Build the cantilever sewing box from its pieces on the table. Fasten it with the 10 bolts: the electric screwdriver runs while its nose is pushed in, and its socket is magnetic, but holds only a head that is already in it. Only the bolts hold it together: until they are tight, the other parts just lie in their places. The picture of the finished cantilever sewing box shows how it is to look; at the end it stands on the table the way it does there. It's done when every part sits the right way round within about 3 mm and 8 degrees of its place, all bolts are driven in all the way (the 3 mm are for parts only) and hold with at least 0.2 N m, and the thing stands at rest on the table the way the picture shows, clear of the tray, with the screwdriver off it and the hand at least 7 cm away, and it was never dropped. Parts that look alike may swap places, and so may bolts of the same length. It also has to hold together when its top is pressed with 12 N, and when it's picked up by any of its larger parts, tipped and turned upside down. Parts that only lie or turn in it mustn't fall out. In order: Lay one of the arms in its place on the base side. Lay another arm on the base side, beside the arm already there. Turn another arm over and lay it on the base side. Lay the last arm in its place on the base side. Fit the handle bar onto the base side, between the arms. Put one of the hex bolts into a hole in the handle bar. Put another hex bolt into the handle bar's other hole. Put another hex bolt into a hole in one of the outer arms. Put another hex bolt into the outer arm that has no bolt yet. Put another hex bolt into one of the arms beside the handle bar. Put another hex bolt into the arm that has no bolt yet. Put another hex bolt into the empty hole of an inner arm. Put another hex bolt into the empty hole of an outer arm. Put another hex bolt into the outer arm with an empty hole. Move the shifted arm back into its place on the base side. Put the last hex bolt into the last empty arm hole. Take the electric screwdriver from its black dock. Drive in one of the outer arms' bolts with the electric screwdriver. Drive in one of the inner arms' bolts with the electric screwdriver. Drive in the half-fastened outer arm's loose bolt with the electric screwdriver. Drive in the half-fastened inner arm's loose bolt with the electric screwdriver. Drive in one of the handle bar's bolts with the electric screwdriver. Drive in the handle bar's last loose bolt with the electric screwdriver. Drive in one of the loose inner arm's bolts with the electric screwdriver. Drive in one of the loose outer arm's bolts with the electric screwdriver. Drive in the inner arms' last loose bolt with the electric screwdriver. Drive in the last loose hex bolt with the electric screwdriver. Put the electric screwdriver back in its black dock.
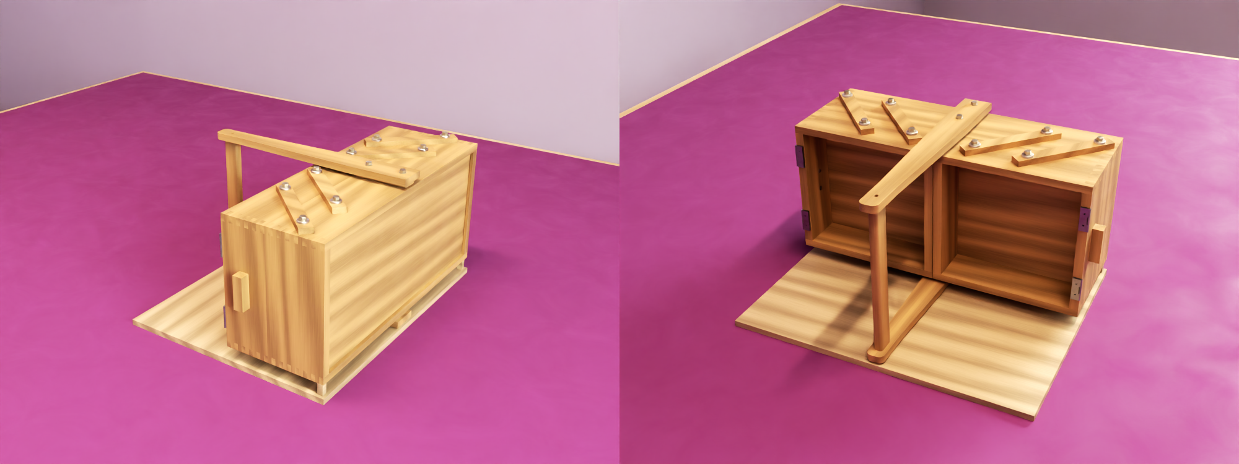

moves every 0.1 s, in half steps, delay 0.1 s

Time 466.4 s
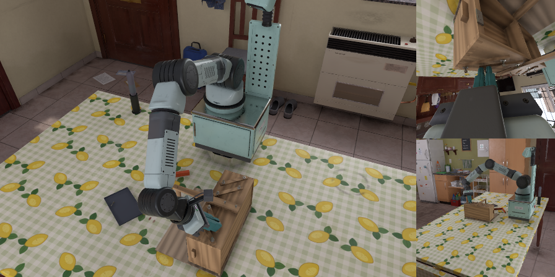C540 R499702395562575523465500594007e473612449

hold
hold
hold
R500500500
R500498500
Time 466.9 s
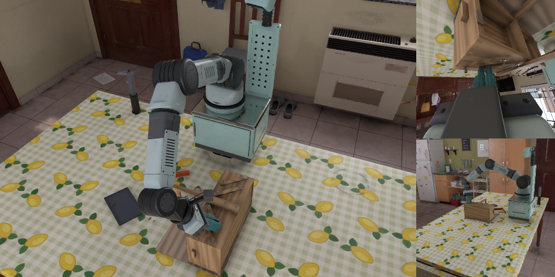C540 R499702395562575523465500594007e473612449

R500494500
hold
hold
hold
hold
R500502500
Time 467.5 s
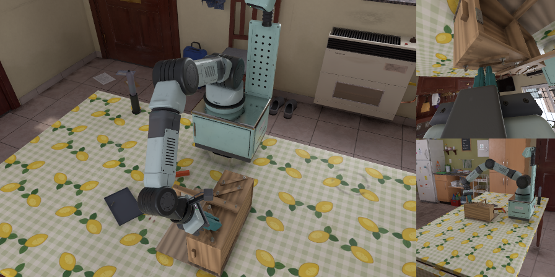C540 R499701395561575523465500594007e473611449

hold
R500502500
R502502499
hold
R502502499
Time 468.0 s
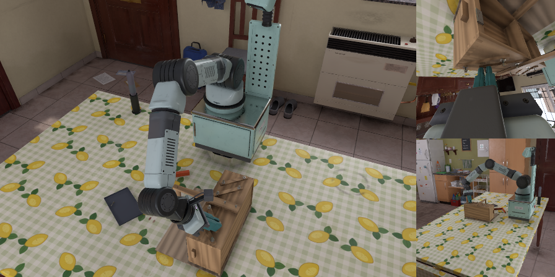C540 R499702395561575523465500594007e473612449

R499502498
R498504501
hold
hold
hold
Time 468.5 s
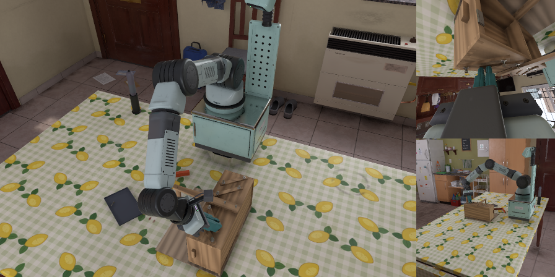C540 R499702395562575523465500594007e473612449

hold
hold
R500502500
R500498500
R500496500
R500490500
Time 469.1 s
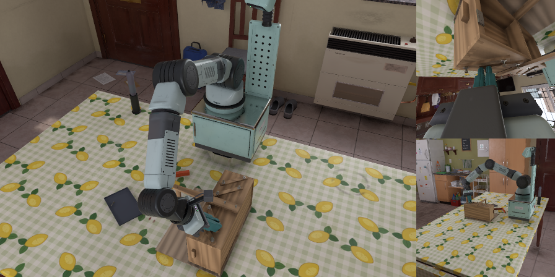C540 R499702395561575523465500594007e473612449

R498488501
R495488498
R489490496
R481492493
R476494491
